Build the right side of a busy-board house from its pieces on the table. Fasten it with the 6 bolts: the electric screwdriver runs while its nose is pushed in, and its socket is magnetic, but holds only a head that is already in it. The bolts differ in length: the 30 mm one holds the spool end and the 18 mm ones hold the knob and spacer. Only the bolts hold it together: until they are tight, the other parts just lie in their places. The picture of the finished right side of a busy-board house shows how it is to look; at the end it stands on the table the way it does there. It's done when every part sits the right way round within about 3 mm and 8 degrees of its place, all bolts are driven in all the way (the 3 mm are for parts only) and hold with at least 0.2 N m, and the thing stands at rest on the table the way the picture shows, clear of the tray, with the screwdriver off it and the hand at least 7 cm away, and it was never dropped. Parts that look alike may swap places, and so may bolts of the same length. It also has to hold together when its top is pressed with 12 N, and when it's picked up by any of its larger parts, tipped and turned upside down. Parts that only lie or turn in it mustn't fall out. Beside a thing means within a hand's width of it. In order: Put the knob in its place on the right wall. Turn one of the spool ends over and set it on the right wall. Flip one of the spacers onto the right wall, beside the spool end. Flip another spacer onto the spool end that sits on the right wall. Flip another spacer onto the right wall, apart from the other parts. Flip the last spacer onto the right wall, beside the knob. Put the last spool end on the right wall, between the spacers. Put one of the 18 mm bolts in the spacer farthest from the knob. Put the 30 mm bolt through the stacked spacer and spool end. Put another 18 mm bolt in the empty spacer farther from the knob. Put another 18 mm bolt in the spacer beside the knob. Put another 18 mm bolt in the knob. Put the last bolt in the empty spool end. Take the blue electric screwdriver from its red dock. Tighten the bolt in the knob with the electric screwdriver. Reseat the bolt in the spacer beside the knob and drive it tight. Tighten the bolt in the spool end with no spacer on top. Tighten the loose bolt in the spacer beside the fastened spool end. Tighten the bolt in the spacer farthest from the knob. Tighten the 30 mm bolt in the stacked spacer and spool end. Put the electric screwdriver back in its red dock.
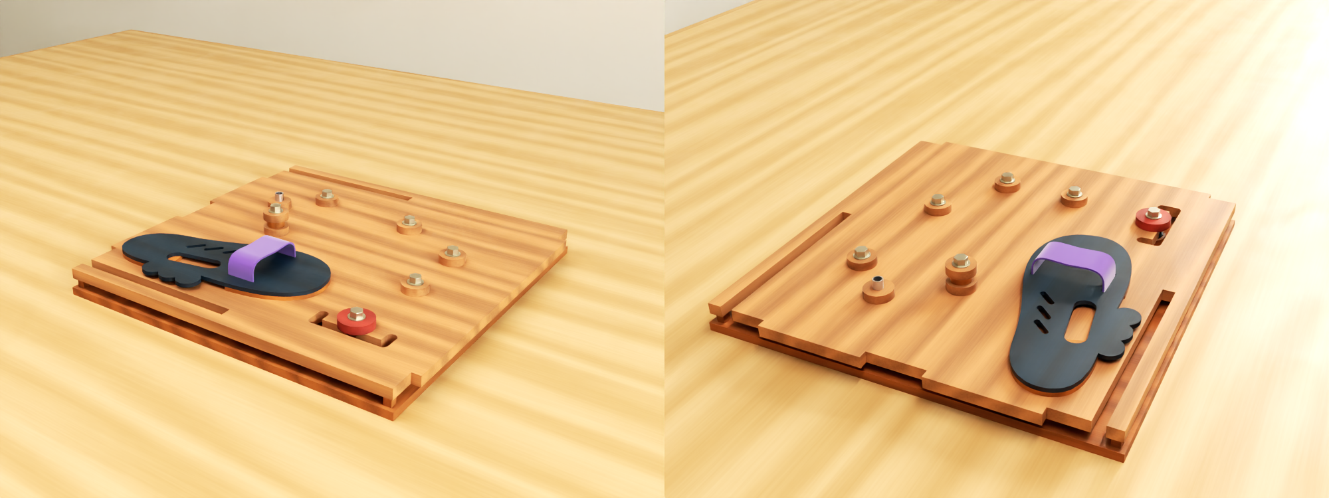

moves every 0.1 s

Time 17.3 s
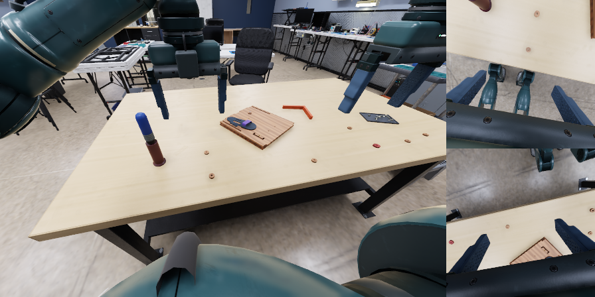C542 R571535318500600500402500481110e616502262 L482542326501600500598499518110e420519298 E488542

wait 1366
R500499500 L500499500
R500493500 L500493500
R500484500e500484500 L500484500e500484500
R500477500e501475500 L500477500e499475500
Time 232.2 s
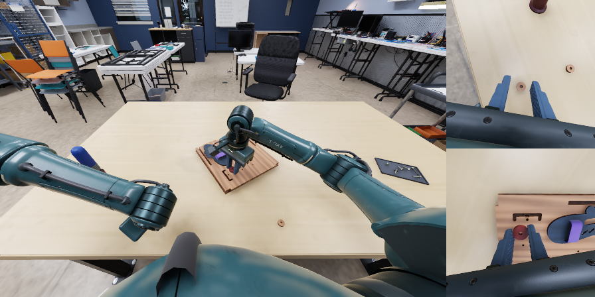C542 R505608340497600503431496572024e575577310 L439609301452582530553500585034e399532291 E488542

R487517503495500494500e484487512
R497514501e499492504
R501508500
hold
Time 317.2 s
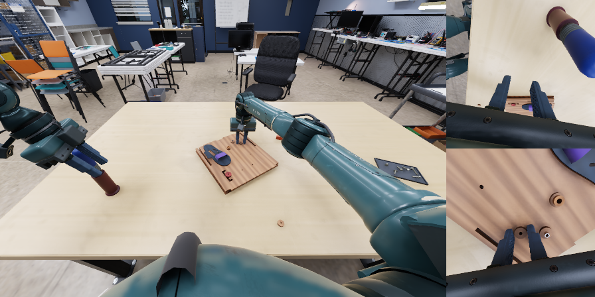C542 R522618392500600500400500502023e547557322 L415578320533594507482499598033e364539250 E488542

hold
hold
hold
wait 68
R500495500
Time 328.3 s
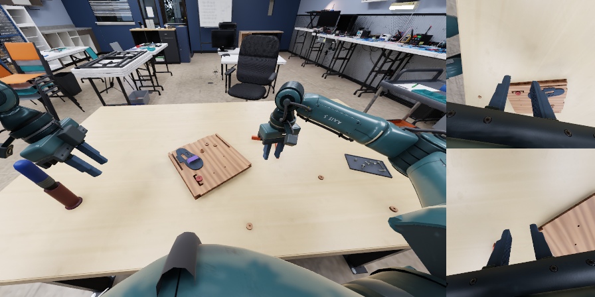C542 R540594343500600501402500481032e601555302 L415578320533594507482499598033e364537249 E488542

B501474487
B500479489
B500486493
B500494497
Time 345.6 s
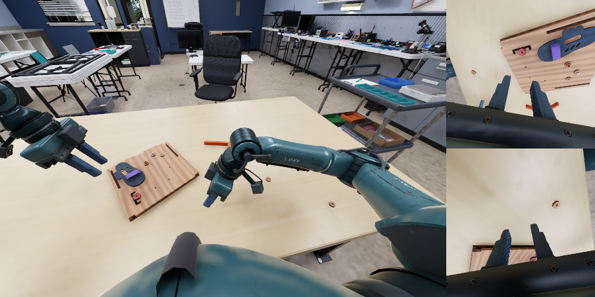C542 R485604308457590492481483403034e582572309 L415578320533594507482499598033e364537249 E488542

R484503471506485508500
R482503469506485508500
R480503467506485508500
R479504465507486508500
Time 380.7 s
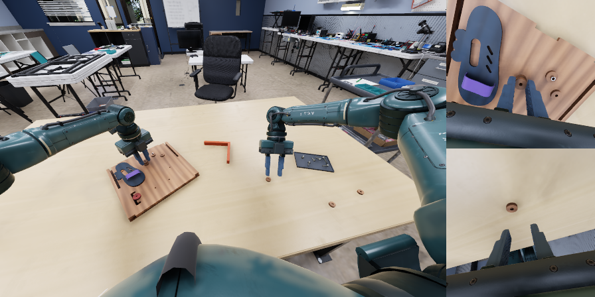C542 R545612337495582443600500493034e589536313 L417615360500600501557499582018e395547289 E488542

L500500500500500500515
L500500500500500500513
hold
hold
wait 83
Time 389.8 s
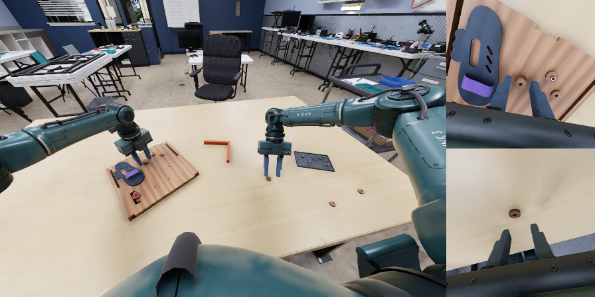C542 R544614338495582443600501493034e586536314 L417614360500600501557499582031e394546289 E488542

R498517504501500499500e492508504
R499515502 Le501497501
R499512500e498509501
R499504501 Le501496501
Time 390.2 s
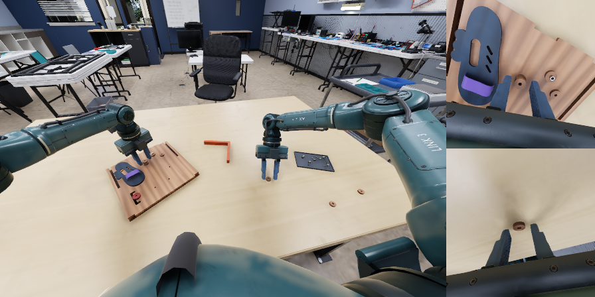C542 R543620339496582443600500493034e584538316 L417614360500600501557499582031e394546289 E488542

R500503499
R500500500
hold
hold
R500500500500500500466
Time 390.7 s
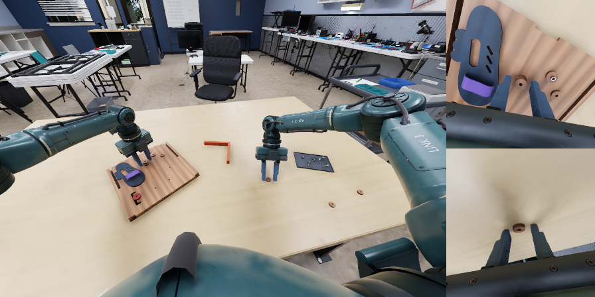C542 R543622339496582443600500493034e583540316 L417615360500600501557499582031e395547289 E488542

hold
hold
hold
hold
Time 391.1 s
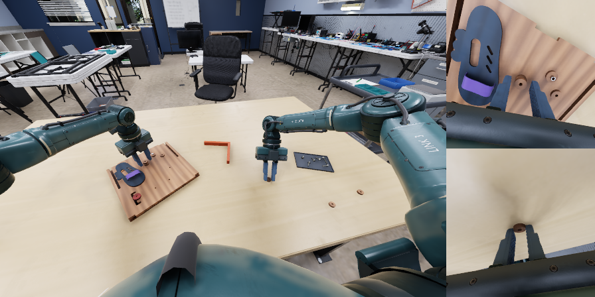C542 R543622339496582443600500493019e583540316 L417615360500600501557499582031e395547289 E488542

hold
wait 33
R500496500 L500495500
R500487500 L500485501
R497476499498499504500 L505473499500499498505
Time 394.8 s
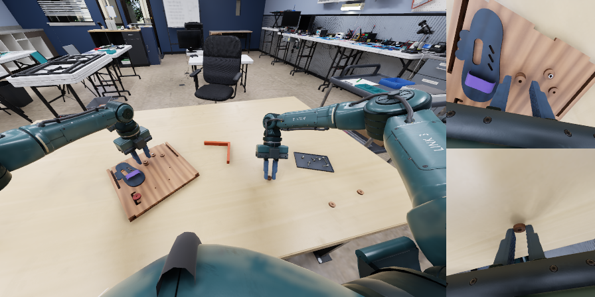C542 R543618339496582443600500493019e584538316 L417611360501600501557499582031e394546289 E488542

R493466497495496512500 L513463495500498494500
R488463495493494520500 L522461490500496489500
R483468494491493525500 L530468486500494485497
R480474493491492529500 L535477483499494483500
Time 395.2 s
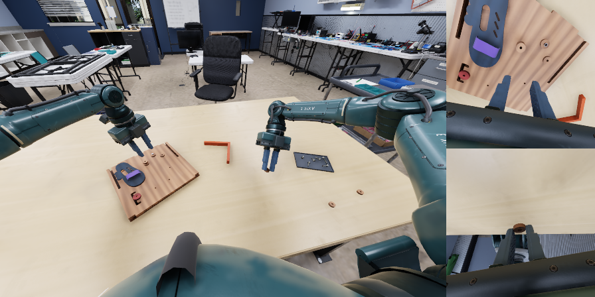C542 R537603337477572434595531501019e588537314 L428595355518598502550489586033e389541286 E488542

R478479493493493531500 L536483482499494482500e487501488
R478481493494495531500e505515498 L535486483498494482500
R478482493496496531500 L534488484498494482500e490506490
R479484493497497532500 L533490484497495481500
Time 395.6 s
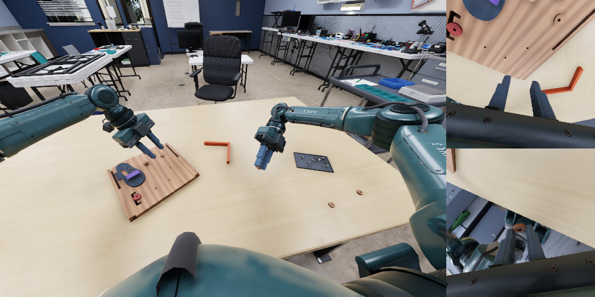C542 R529597334456553428574567504019e590544313 L441591348540592501539481590033e384544281 E488542

R479483493498499532500 L532487485498495481500
R480487493499500531500 L530490484497495482500
R479486494501502532500 L531488485497495482500
R479485493502504532500 L531487484496495482500
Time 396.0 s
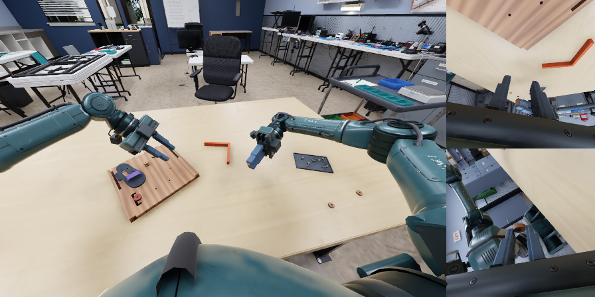C542 R518590331435524428528596506019e592552310 L456586340566575502525476594033e381549277 E488542

R479485492502505531500 L530486483496496482500
R477485492503507530500 L531486484496496482500
R476485492504509530500 L532486484496496482500e496511493
R476485491504509528500 L534486483496497482500
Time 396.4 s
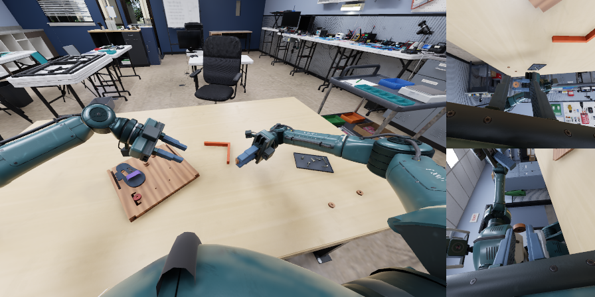C542 R508582328423495437484598512019e594560307 L470579333583555502513478597033e378554273 E488542

R476487489504509524500e502516495 L538485483495497483500
R478490489503507517500 L540487484495498484500
R484495490501504508500 L540492486496498486500
R491498494 L533498491498499491500
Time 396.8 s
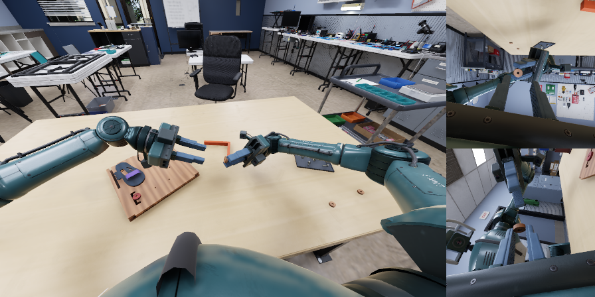C542 R500578323420481443466592518019e595564305 L486573326593536502505483598033e380560274 E488542

L523502496499500496500
R500500499 L513503499
hold
R500500500
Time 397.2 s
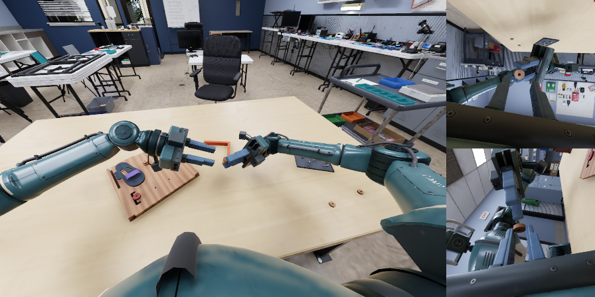C542 R500578323420481443466592518019e595565305 L491574325594534501505483598033e383562276 E488542

hold
hold
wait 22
L503501500500499499500
L509504499e503499503
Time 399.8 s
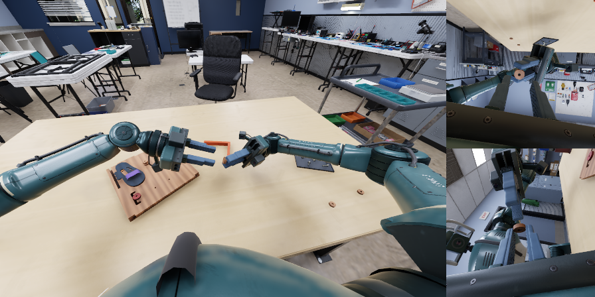C542 R500578323420482443466592517019e595565305 L492575325594534502504483599033e383562276 E488542

L515507498
L517506499
L514506500500499499500
L508503500
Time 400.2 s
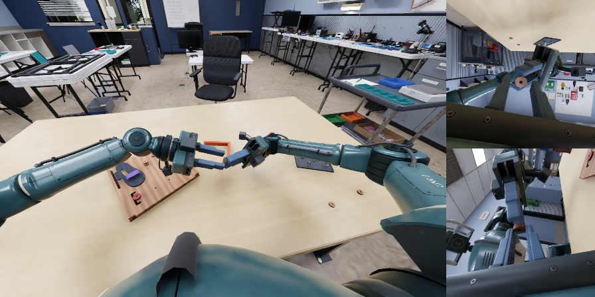C542 R500578323420482443466592517019e594565305 L498578324594533503503483599033e386563278 E488542

L503502500
L501501500
hold
hold
L500500500500500500466
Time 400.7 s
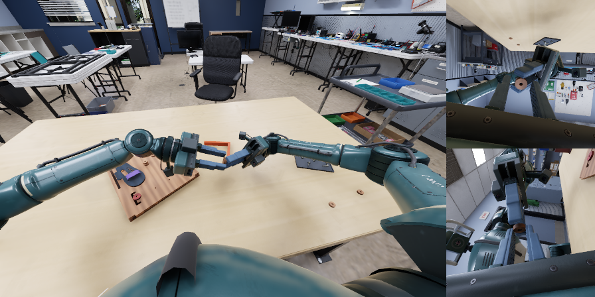C542 R500578323420482443466592517019e594565305 L499578324594533503503483599033e387564279 E488542

hold
hold
hold
hold
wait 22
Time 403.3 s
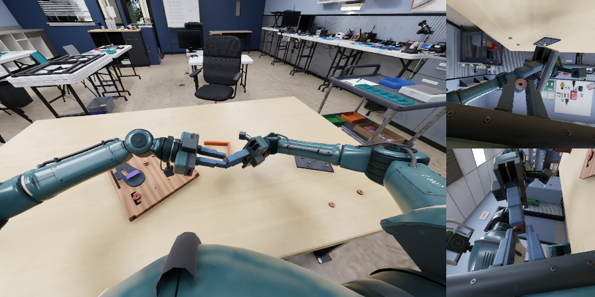C542 R500578323420482443466592518019e594565305 L499578325594533503503483599018e387564279 E488542

R500500500500500500515
hold
hold
hold
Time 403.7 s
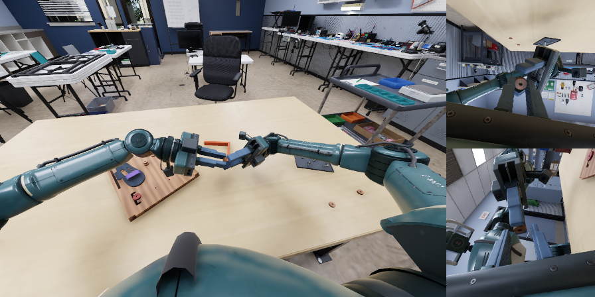C542 R500578323420482443466592518034e594565305 L499578324594533503503483599018e387564279 E488542

hold
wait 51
R503501503 L496499500
R510502508 L487496500
R522505512499499497500 L477498504500500503500
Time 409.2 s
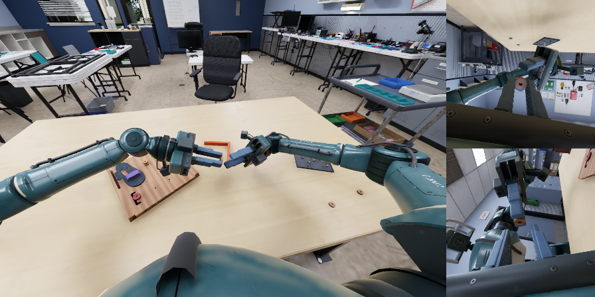C542 R503579325420482442467593517034e595565305 L495577325594533503503483599018e385564277 E488542

R535510515497497491500 L467506512499500508500
R545514512496494483500 L463513517499500513500
R549515503494493476500 L465516517498500517500
R551515494493493471500 L469516516498499519500
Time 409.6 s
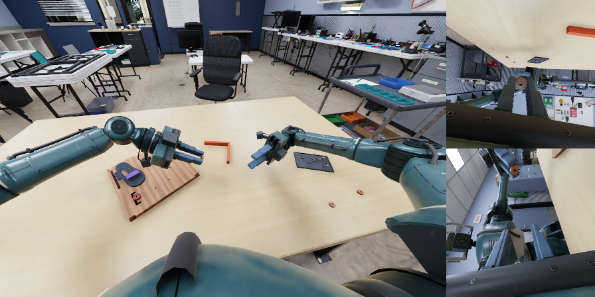C542 R522585328422499437493599507034e600560303 L480582332585552502506486599018e382558276 E488542

R549516489493494468500 L473516515498499520500
R546516488493495466500e519476488 L475516514498499520500
R544516487494497466500 L476516514498499519500e506478511
R543515487495500466500 L477516514499499519500
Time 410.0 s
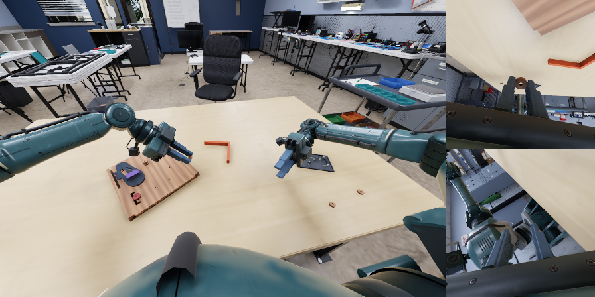C542 R542591322433529432542591497034e608550297 L470589338567574502508490599018e384549280 E488542

R542514488496502466500 L478515513499499519500
R542514490497503466500 L477515512498499520500
R542513490498504467500 L477514513498499519500
R543513490499507467500 L477514514499499519500
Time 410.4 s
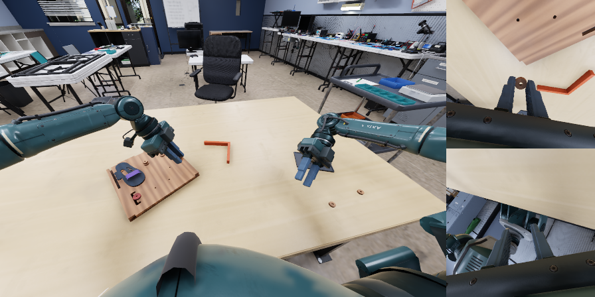C542 R561597317450555433580559489034e615544289 L460596344543590501509494599018e388543285 E488542

R544513489501509467500 L476514514499499519500
R547514488502510468500 L475516515499499519500
R551515488503511469500 L474518516499499519500
R550516489504511472500 L474521515499499519500
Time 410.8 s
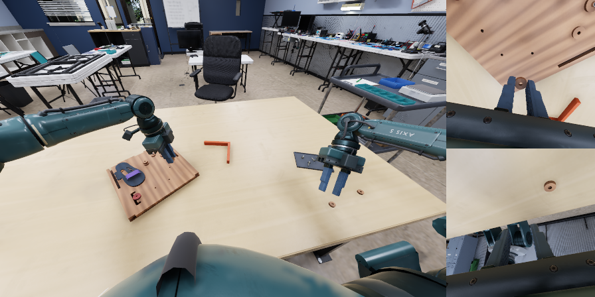C542 R579603312469574440595521476034e622542277 L450602351519598501509497600018e396540290 E488542

R544517492504509478500 L476524514500499517500
R533518495503506486500 L482525510500499513500
R517517497501503493500 L492521504e508504505
R506512499 L498514501
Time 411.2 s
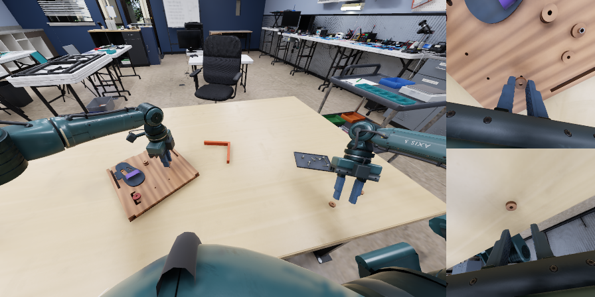C542 R593611309481582446594500467034e624542270 L443612355501600501508499600018e402541294 E488542

R501505500 L500506500
R500501500 L500502499500500500500
hold
L500500500
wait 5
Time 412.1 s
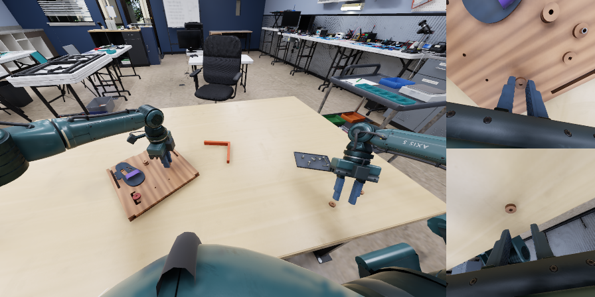C542 R593611309481582446594500467034e624542270 L443613355501600501508499600018e402541294 E488542

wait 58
L500502500
L500506501
L500508501
L500507500
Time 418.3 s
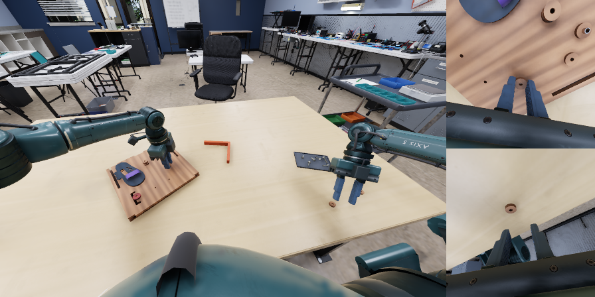C542 R593611309481582446594500467034e624542270 L443615355501600501508499600018e402543294 E488542

L501506500
L501504500
L500502501
L500501500
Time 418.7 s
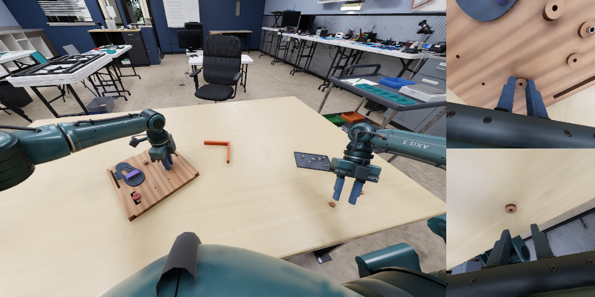C542 R593611309481582446594500467034e624542270 L443617355501600501508499600018e403544294 E488542

L500501500
hold
hold
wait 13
L500500500500500500514
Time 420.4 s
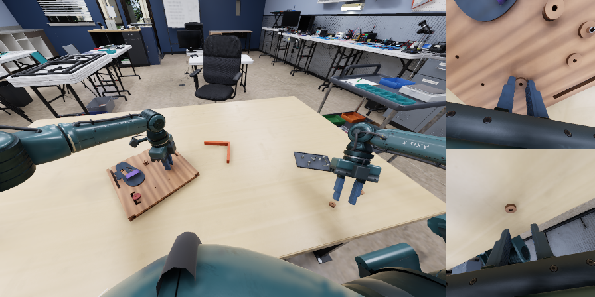C542 R593611309481582446594500467034e624542270 L443617355501600501508499600018e403544294 E488542

L500500500500500500513
hold
hold
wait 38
R499503501
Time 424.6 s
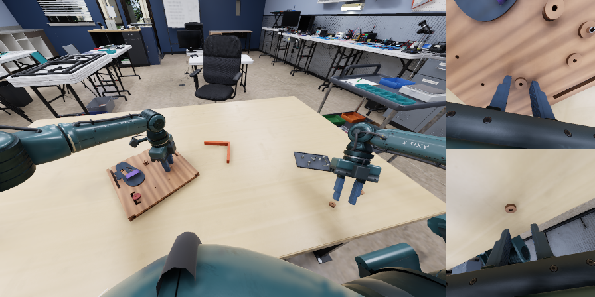C542 R593611309481582446594500467034e624542270 L443617355501600501508499600031e403544294 E488542

R497508502
R495513503
R495518503
R497519502
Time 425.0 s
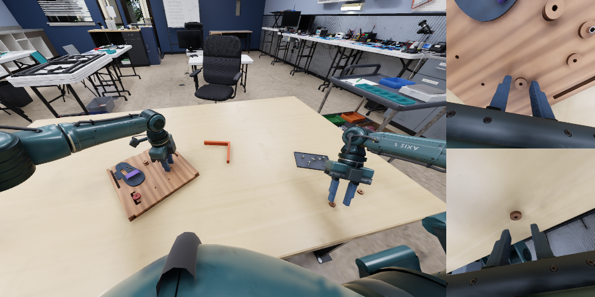C542 R592617310481582446594500467034e623543274 L443617355501600501508499600031e403544294 E488542

R499515501
R499509501
hold
R500501501
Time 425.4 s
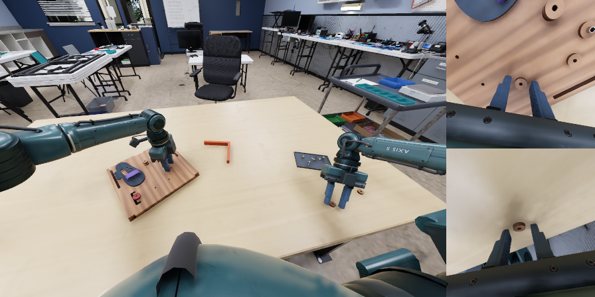C542 R591621311481582446594500467034e622544276 L443617355501600501508499600031e403544294 E488542

hold
R500500501500500500466
R500500500
hold
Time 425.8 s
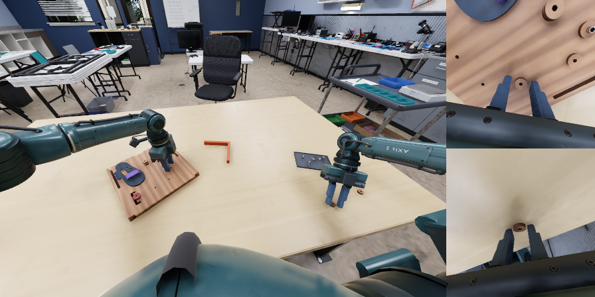C542 R591621311481582446594500467024e622544276 L443617355501600501508499600031e403544294 E488542

hold
hold
hold
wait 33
R500495500 L500494500
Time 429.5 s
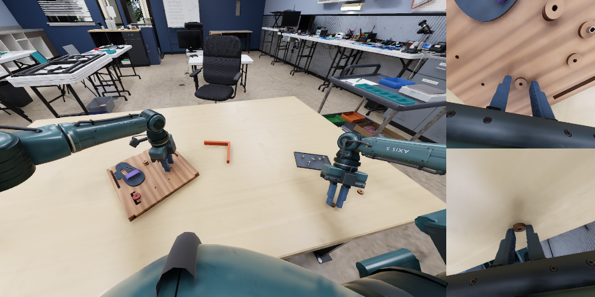C542 R591621311481582446594500467019e622544276 L443617355501600501508499600031e403544294 E488542

R500487500 L501485500500500500505
R495475501500498503500 L505473498500500497500
R489463502498496507500 L510463494501501491500
R479461503497494514500e498493505 L516462489501501486497e481487488
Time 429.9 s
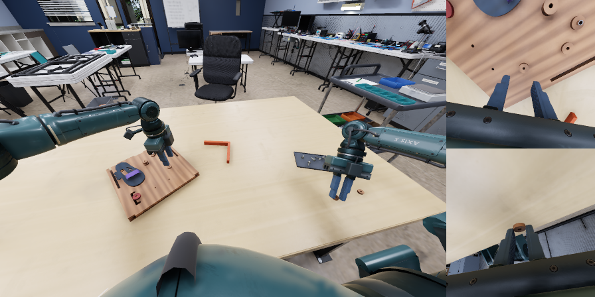C542 R588609312477580444595507471019e623543274 L446605353510600502509497600036e399540292 E488542

R466467504496491520500 L521469486500501483500
R457475507496490525500 L523475485500501481500
R453482509496490528500 L522481484501501481500
R452486508497490530500e486503525 L522482484501501481500
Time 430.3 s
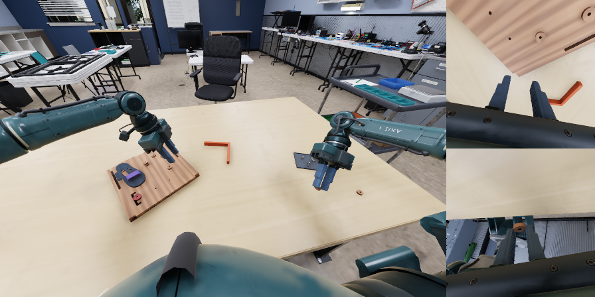C542 R569600315458564436589542484019e619543281 L455595346536593502509494599033e391540287 E488542

R452488508499491531500 L522484484501502481500
R454489509501493531500 L522485485501502481500
R457489509501495531500 L522485485501501481500
R457489508502496531500 L522485485501501480500
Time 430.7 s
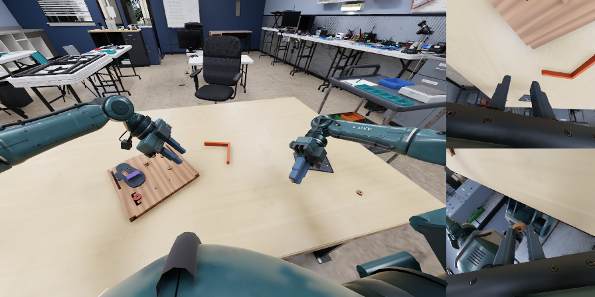C542 R550595319440541431561579494019e613547291 L465588339561579502509491599033e384545281 E488542

R457489508503498532500e485511517 L522485486501501480500e490513488
R457488508504500531500 L522484486501501481500
R457487509505501531500 L522483485502501481500
R457487510506503531500 L524483484502501481500
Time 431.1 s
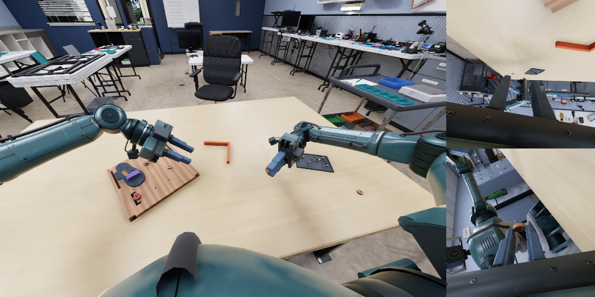C542 R531589323428515433519598502019e606552299 L474581333581558502507487599033e380551276 E488542

R456486511506505531500 L526484483501501481500
R454485509507506529500 L530485484501501482500
R452484506507506527500 L531488487502501484500
R456485500505506522500e483515508 L528493492501500489500
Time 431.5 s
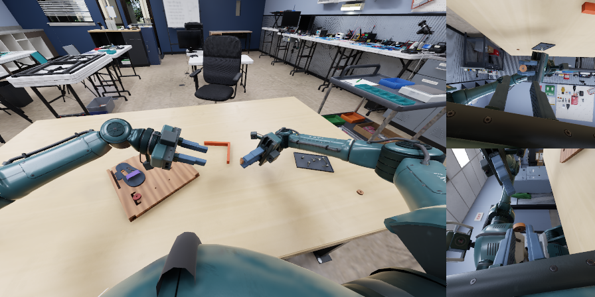C542 R511582327421490439477597513019e598561304 L487575326593536501505484599033e381560274 E488542

R463488494504506517500 L521501496500500495500
R473492490503504510500 L512503498
R482496490501502504500
R490498493
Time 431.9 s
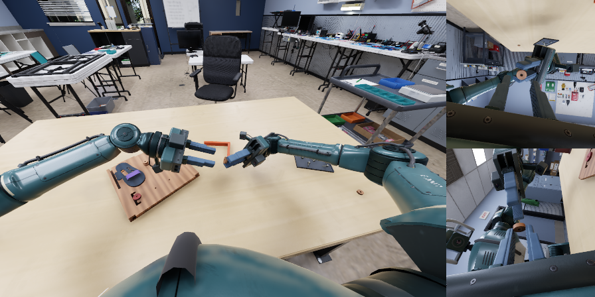C542 R500579324420481443466592518019e594565305 L492575325594534502504484599033e383562276 E488542

hold
hold
hold
hold
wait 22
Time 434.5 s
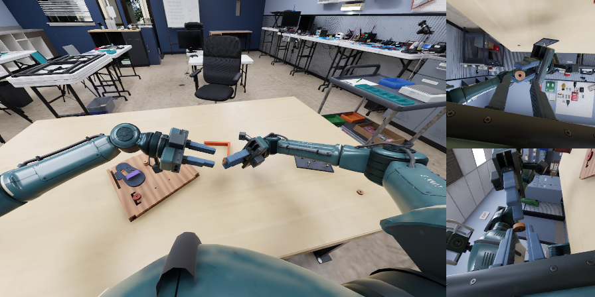C542 R500579323420482443466592518019e594565305 L491575325594534501504484599033e383562276 E488542

L505502500
L512504499
L516506499500499501500
L515506500
